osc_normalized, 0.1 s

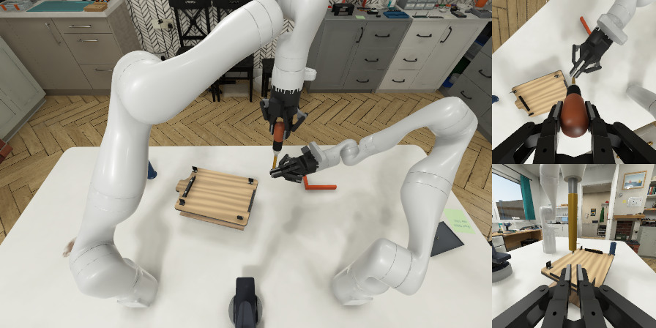R 405 -119 935, -31 95 0, 95 31 0, 8. L 399 -103 1147, -2 0 -100, -57 -82 1, 34. Camera -84 -1 1581, 63 -1 -77, -1 -100 0

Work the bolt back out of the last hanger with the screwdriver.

[0.000, -0.001, 0.000, 0.000, 0.000, 0.000, 0.79, -0.003, 0.001, -0.014, 0.000, 0.000, 0.000, 1.00]
